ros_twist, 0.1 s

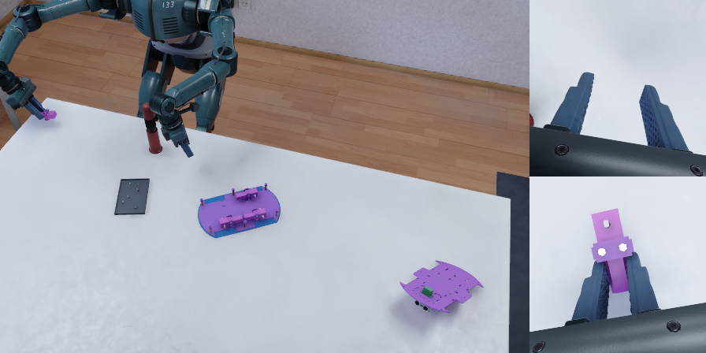R 544 -284 53, -4 52 -85, 99 14 4, 18. L 588 305 95, -15 23 -96, 82 57 1, 46. Base. Camera 1742 921 1378, -64 -19 -74, -29 96 0

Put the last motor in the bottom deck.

right_twist: {linear: {x: -0.005, y: -0.003, z: 0.097}, angular: {x: -0.39, y: -0.84, z: 0.64}}
right_gripper: {position: 0.000}
left_twist: {linear: {x: 0.000, y: 0.000, z: 0.000}, angular: {x: 0.00, y: 0.00, z: 0.00}}
left_gripper: {position: 0.046}
cmd_vel: {linear: {x: 0.000, y: 0.000}, angular: {z: 0.00}}
